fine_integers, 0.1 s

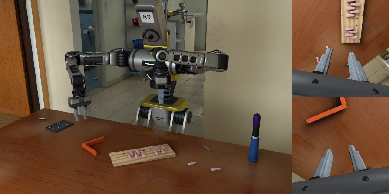R 430 -270 131, -1 0 -100, 87 -50 0, 36. L 450 215 313, 0 0 -100, -86 -50 0, 36. Base. Camera 1757 828 829, -84 -44 -33, -46 89 -2
43005,-27044,13146,-27176,-15709,74,3618,44984,21526,31250,27200,-15634,-21,3590,0,0,0

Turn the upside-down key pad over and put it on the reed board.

43007,-27043,13146,-27176,-15708,73,3618,44822,21798,31050,27132,-15753,-21,3590,-5,4,-1
